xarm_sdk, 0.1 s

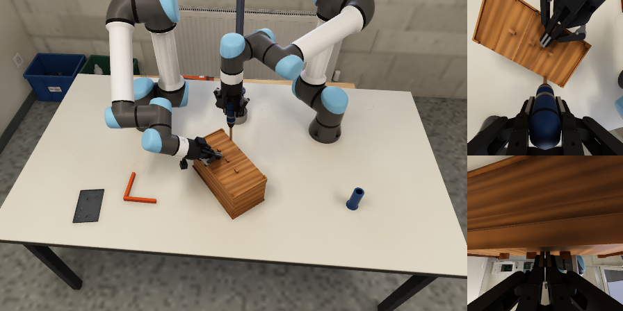R 380 -56 171, -33 72 -61, -91 -42 -1, 2. L 275 -5 310, 2 -1 -100, -38 -93 0, 34. Camera 1195 72 1197, -62 -5 -78, -8 100 0
right.set_servo_cartesian([379.7, -56.1, 171.0, -179.4, 52.1, -64.7])
right.set_gripper_position(17)
left.set_servo_cartesian([274.9, -4.8, 309.6, 179.8, -1.2, -22.3])
left.set_gripper_position(335)

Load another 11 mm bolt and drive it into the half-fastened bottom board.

right.set_servo_cartesian([379.8, -56.1, 169.0, -179.5, 51.8, -64.7])
right.set_gripper_position(0)
left.set_servo_cartesian([276.0, -4.8, 324.6, 179.9, -1.0, -22.4])
left.set_gripper_position(239)
